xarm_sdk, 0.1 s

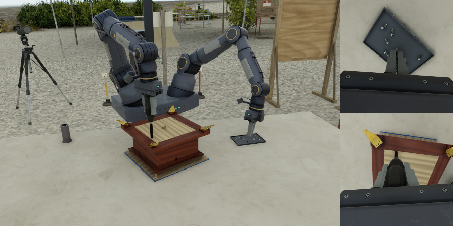R 523 -257 265, 1 0 -100, -95 -31 -1, 31. L 536 264 37, -1 -19 -98, -31 93 -17, 2. Base. Camera 1470 -656 659, -83 42 -37, 47 88 -3
right.set_servo_cartesian([522.8, -256.6, 265.1, -179.7, 0.0, -72.1])
right.set_gripper_position(243)
left.set_servo_cartesian([536.1, 263.6, 37.2, -170.0, -4.0, -162.3])
left.set_gripper_position(13)
base.move(0.0, 0.0, 0.0)

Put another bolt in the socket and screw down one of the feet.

right.set_servo_cartesian([522.8, -256.4, 261.1, -179.7, -0.2, -72.0])
right.set_gripper_position(166)
left.set_servo_cartesian([535.2, 266.3, 42.1, -165.8, -10.7, -147.8])
left.set_gripper_position(0)
